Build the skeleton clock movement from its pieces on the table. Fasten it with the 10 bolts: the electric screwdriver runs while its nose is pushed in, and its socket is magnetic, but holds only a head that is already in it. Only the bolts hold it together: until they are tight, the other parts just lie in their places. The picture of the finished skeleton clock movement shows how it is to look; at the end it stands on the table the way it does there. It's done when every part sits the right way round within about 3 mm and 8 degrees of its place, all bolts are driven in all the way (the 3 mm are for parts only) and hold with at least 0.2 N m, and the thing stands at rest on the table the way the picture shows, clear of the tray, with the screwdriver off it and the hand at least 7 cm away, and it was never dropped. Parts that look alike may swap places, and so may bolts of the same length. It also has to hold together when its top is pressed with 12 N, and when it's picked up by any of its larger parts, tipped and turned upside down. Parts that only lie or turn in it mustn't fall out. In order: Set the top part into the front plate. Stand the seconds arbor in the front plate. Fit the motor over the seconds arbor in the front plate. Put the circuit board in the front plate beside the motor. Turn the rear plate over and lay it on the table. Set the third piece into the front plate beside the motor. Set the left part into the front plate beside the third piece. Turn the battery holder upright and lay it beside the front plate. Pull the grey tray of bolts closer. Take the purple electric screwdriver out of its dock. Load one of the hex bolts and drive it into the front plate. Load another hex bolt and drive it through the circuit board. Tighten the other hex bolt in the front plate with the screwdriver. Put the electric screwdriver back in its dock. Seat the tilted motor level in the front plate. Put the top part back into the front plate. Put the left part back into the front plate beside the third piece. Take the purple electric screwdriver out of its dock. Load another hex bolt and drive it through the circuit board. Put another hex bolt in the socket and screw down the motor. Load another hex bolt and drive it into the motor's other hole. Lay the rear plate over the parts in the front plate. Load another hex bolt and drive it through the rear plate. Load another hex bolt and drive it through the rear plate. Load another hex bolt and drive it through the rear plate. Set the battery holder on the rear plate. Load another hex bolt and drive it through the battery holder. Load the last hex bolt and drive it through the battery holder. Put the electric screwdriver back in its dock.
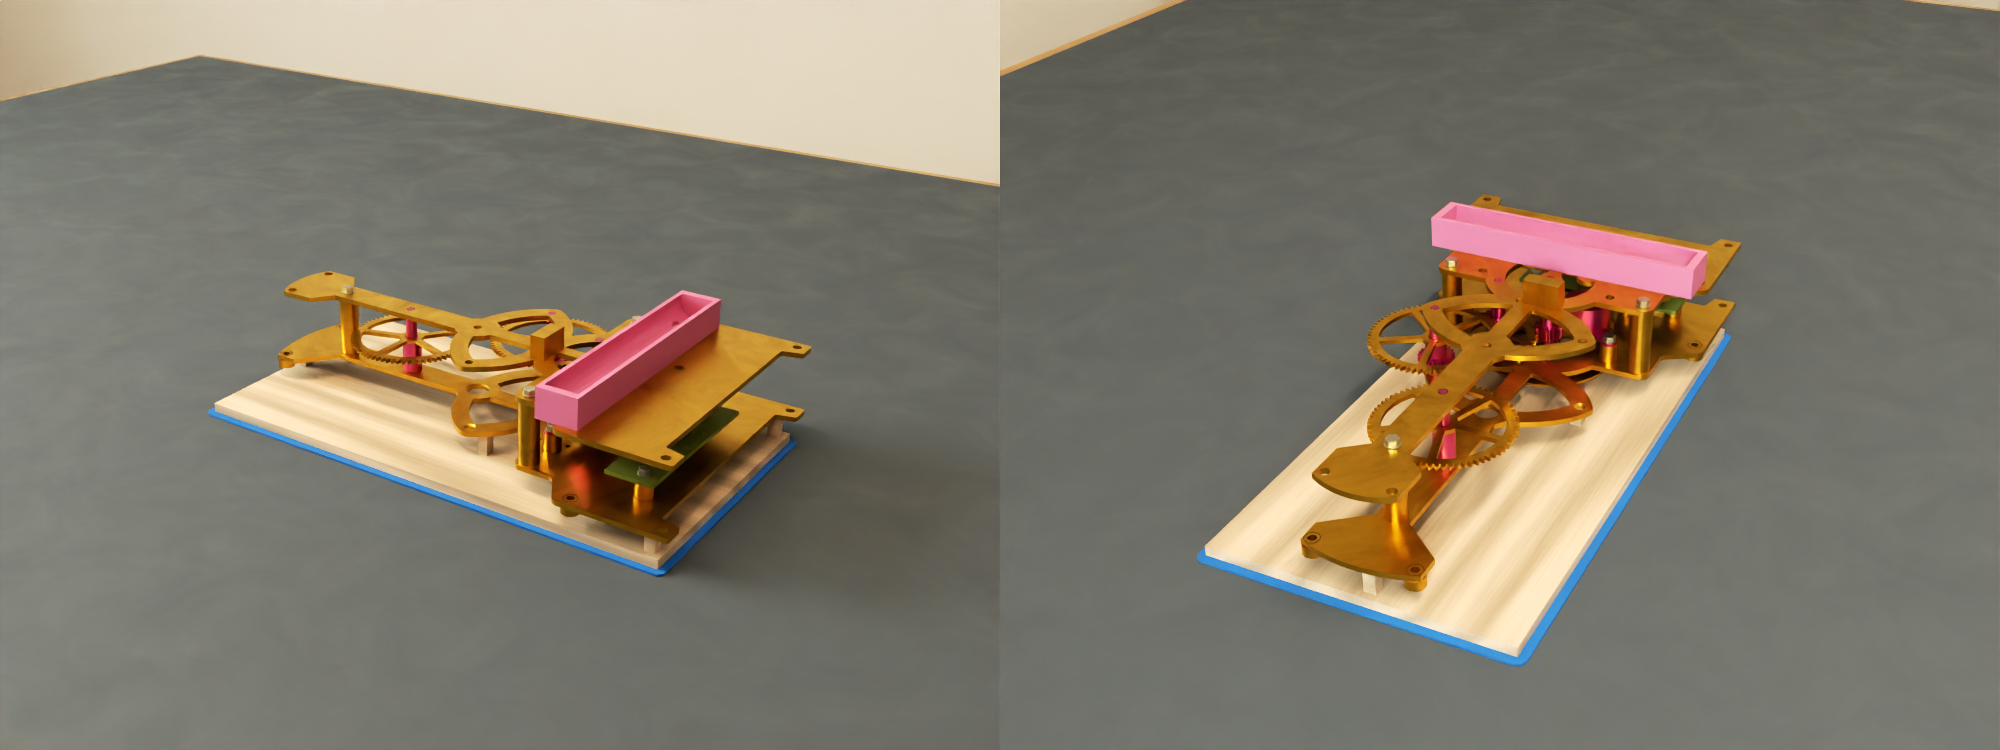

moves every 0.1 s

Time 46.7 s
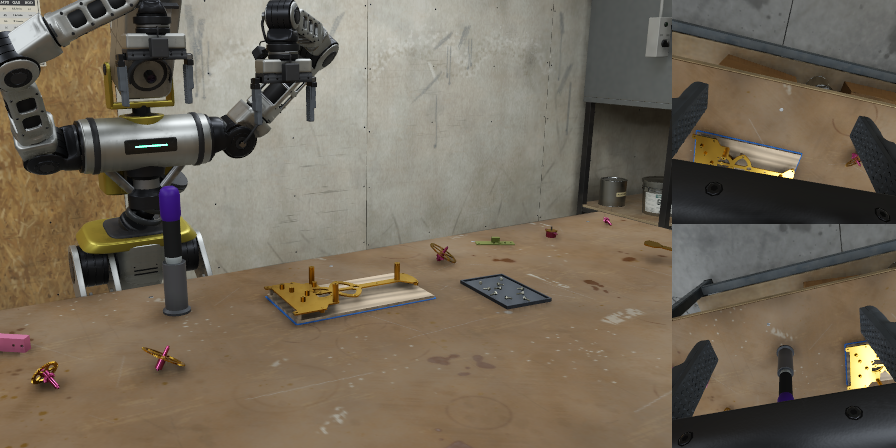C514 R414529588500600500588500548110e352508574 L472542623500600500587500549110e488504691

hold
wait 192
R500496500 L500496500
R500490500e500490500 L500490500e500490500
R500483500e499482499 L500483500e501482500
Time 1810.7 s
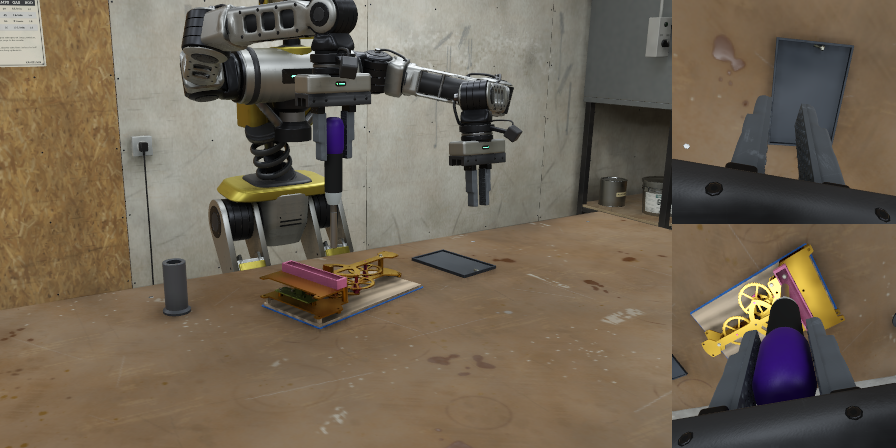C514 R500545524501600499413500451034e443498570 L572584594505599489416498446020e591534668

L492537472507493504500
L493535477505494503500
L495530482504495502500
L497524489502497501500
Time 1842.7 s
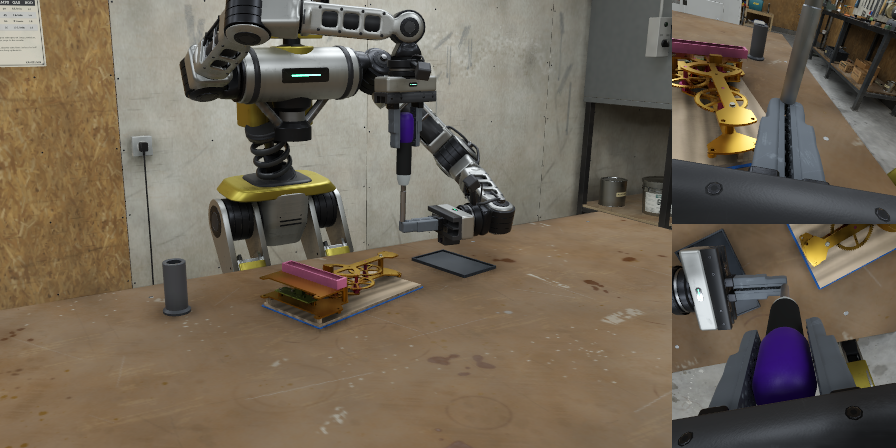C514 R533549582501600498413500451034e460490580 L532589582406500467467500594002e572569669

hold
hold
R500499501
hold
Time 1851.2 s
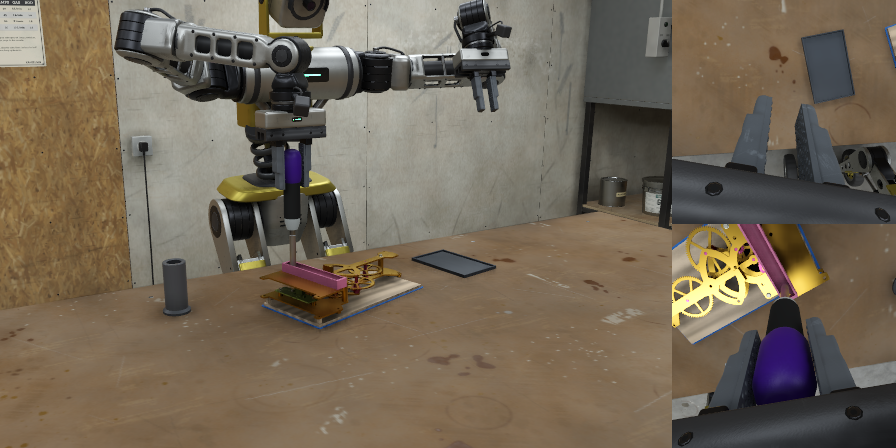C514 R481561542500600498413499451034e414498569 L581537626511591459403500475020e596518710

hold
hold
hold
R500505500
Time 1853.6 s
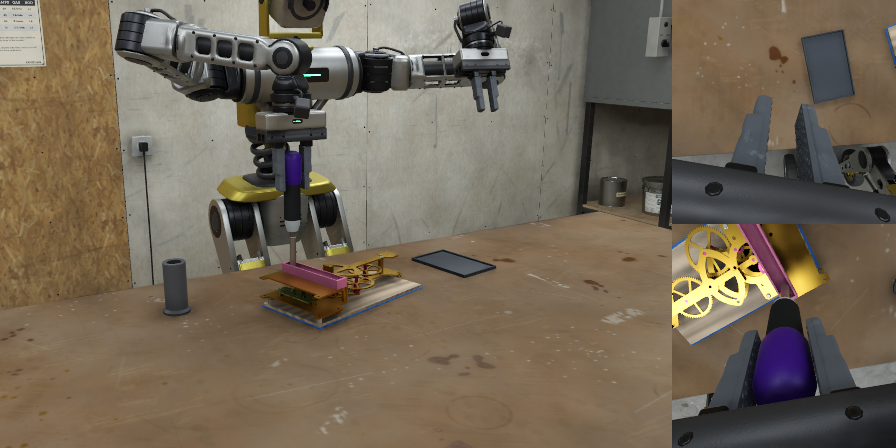C514 R482562542500600498413499451034e414499569 L581537626511591459403500475020e596518710

hold
R500504501
hold
R500504500
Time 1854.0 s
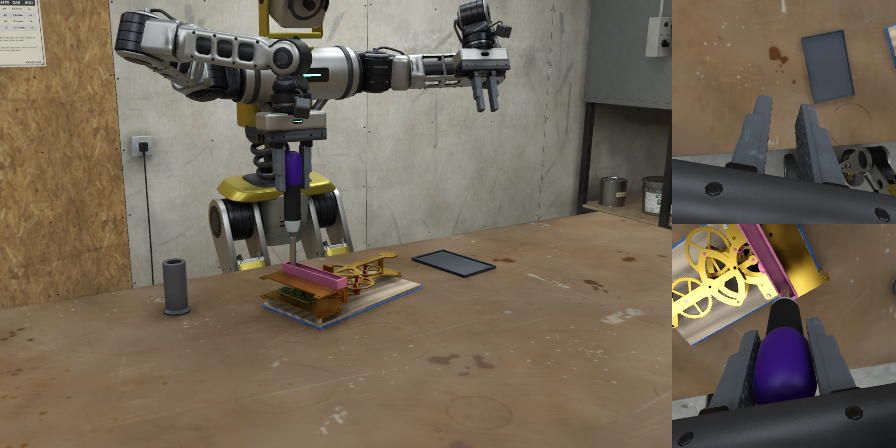C514 R482562542500600498413499451034e414499569 L581537626511591459403500475020e596518710

hold
hold
R500504500
hold
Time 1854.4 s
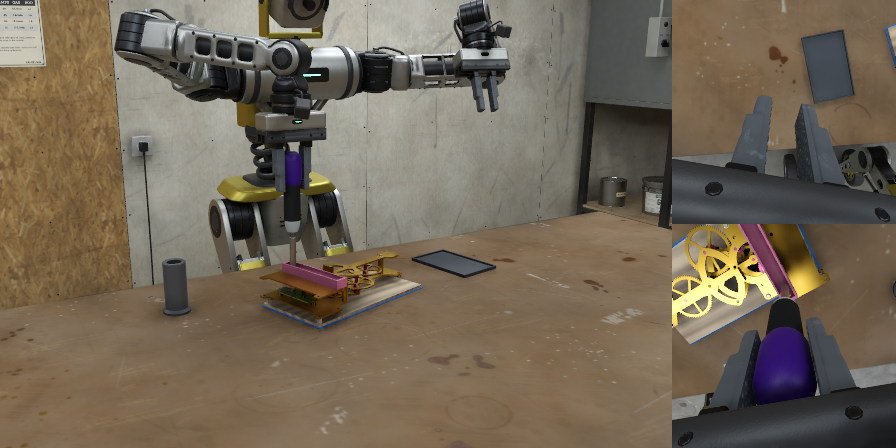C514 R481562542500600498414499450034e414499569 L581537626511591459403500475020e596518710

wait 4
R500504500
hold
R500505500
hold
hold
R501505500 L500500499
hold
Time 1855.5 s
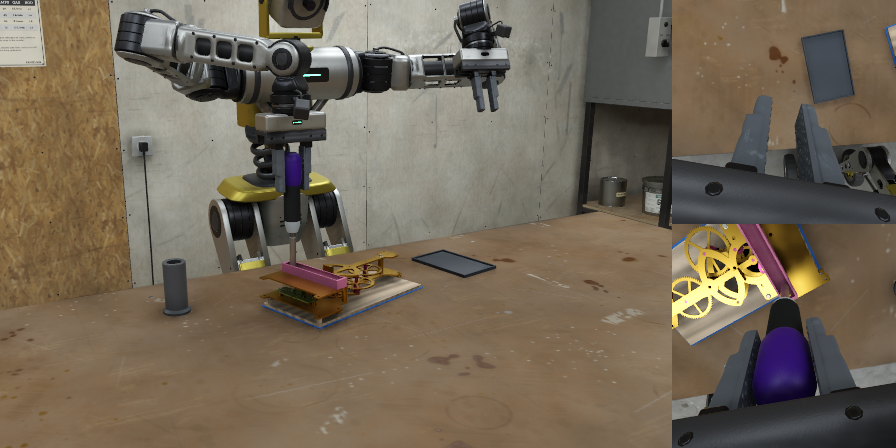C514 R481562542500600498413499451034e414499569 L581537626511591459403500475020e596518710

R500505500
hold
hold
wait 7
R500503500
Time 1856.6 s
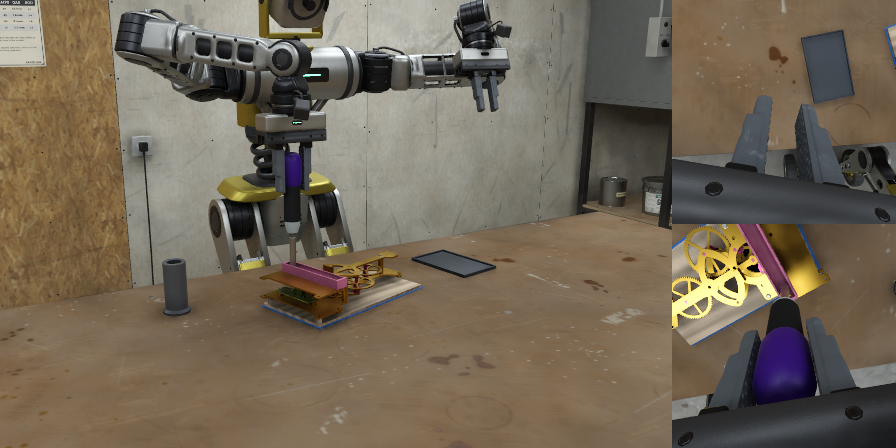C514 R481562542500600498413499451034e414499569 L581536626511591459403500475020e596518710

R500500500
R501498500
R501497500
R501496500
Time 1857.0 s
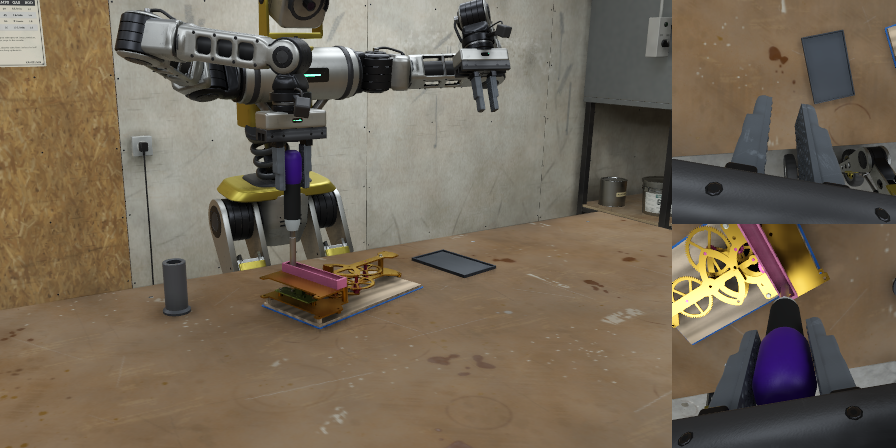C514 R482561542500600498413499451034e414499569 L581537626511591459403500475020e596518710

R500494500
R500492501
R501492501
R500496500
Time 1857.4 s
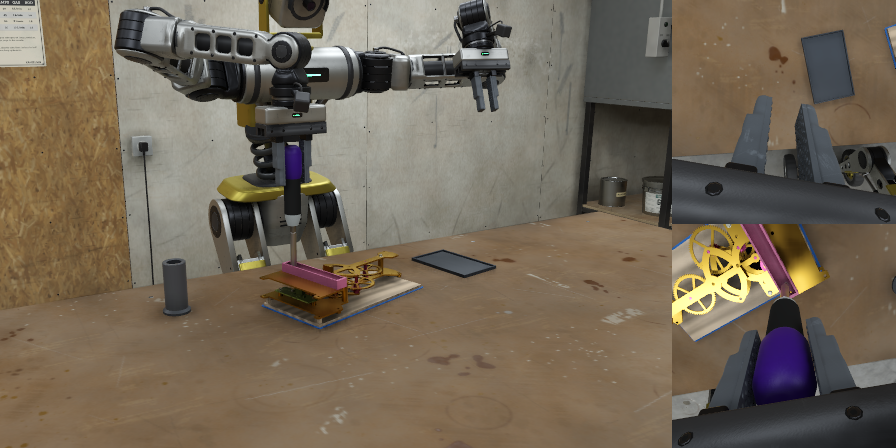C514 R482559542501600499413500451034e414498569 L581536626511591459403500475020e596518710

hold
hold
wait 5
R500494500
R500484500e500491503
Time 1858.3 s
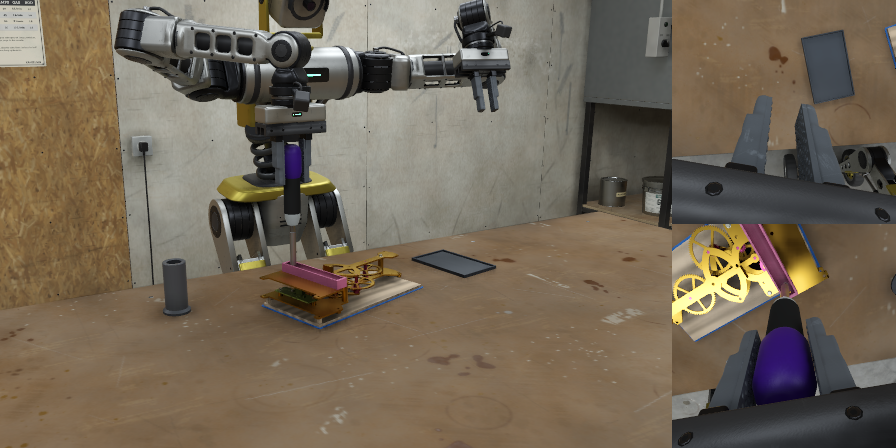C514 R481558542501600499413500451034e414498569 L581537626511591459403500475020e596518710

R501476500
R500474500
R500478500
R500483500
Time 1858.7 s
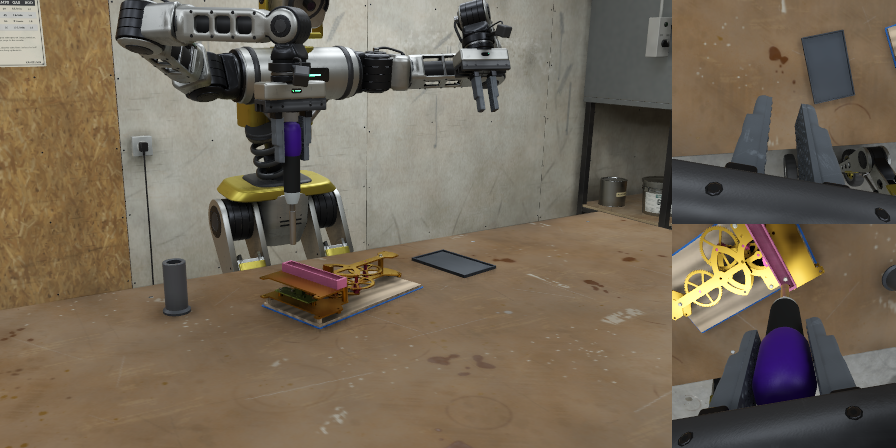C514 R482548542501600499413500451034e414493571 L581537626511591459403500475020e596518710

R500488500
hold
hold
hold
hold
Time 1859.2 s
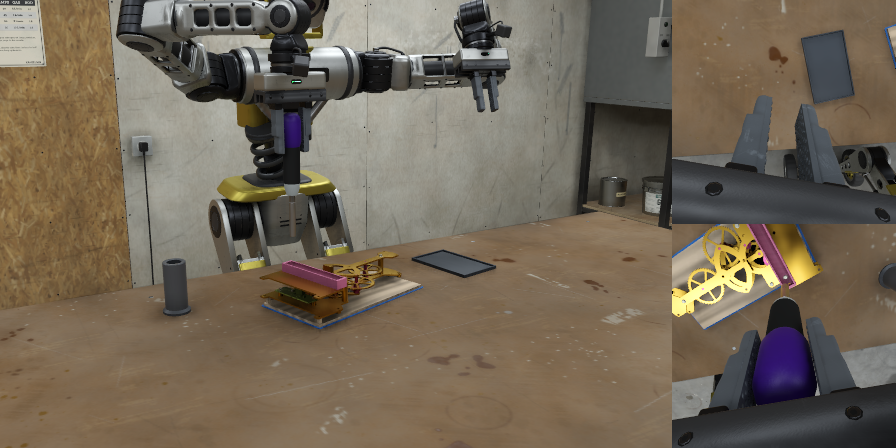C514 R482546542501600499413500451034e414492571 L581537626511591459403500475020e596518710

R500499501
hold
hold
hold
hold
hold
hold
hold
hold
hold
R500499500
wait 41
R498499500500501500500 L499500499 B500500494
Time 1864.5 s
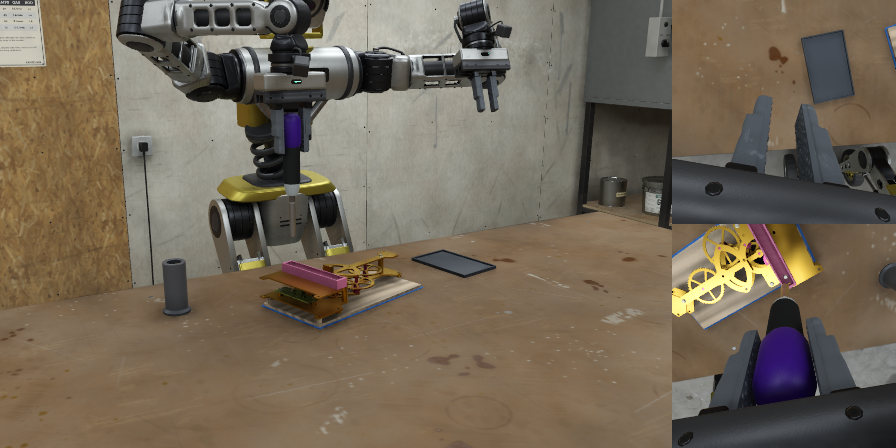C514 R481546542501600499413500451034e414492571 L581537625511591459403500475020e596518710

R492499500500502500500 L497500494500502500500 B500500481
R481499498500504499500 L492500485500504500500 B500500463
R471499498500506499500 L487499477500506500500 B500500448
R469499501500506500500 L485499476500506500500 B500500440
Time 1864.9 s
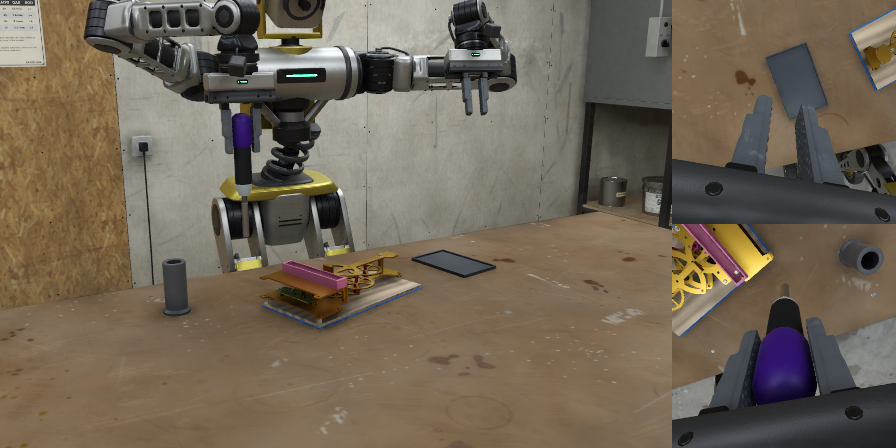C514 R461546542501600498406500465034e397493579 L572537609504591458401499490020e599519690

R477499503500505501500 L488500483500505499500 B500500440
R490499502 L494500493 B500500446
R503499500500499500500 L502500503500500500500 B500500459
R516499497501496500500 L511500511500497501500 B500500476
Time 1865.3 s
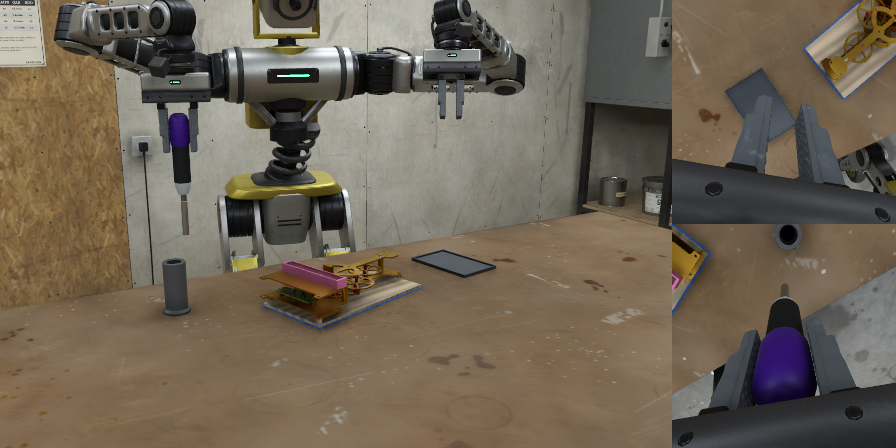C514 R433546546501600498401500484034e378494594 L555536590496591458401500511020e598519663

R528498494500495500500 L518500518499494500500
R531498493500494500500e525493488 L520501521499493500500
R524499496500495500500 L516500517500495500500
R513499498500497500500 L508500509
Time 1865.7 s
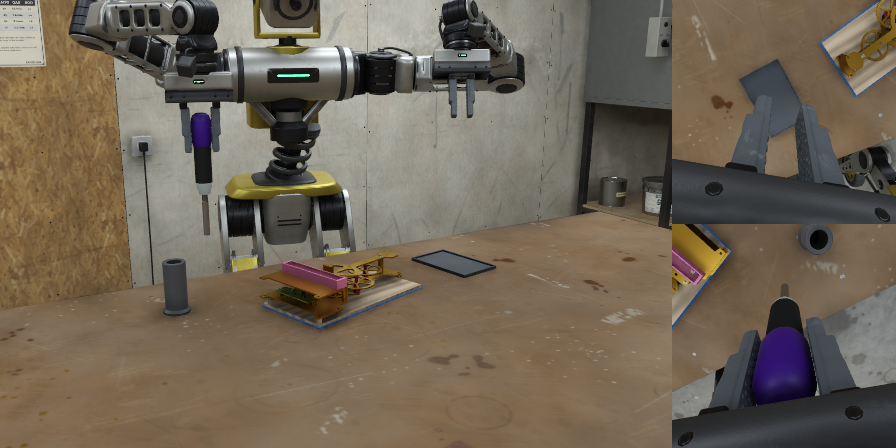C514 R444546544500600499403500477034e386492590 L562536597499590457400500503020e600519673

L502500503500499500500
R501499499
L500500501
hold
hold
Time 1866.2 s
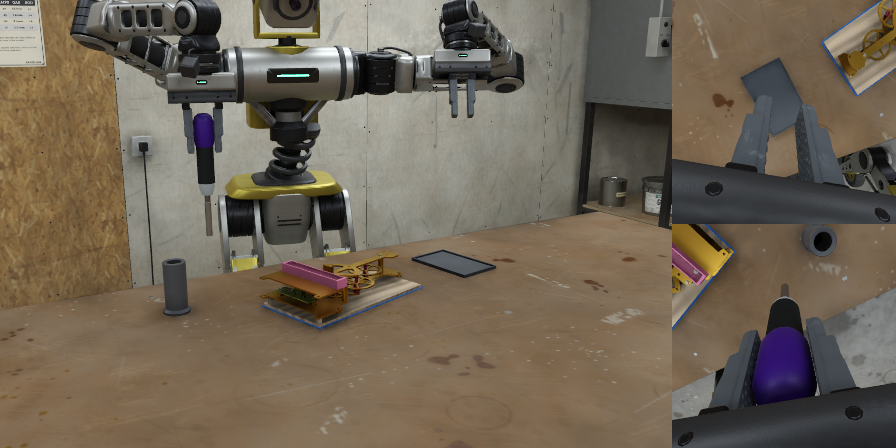C514 R444546544501600499403500477034e387492590 L562537597499590457400500502020e600518674

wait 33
R499499499
R491497489500502500500
R481496477500504500500
R475496471500505500500
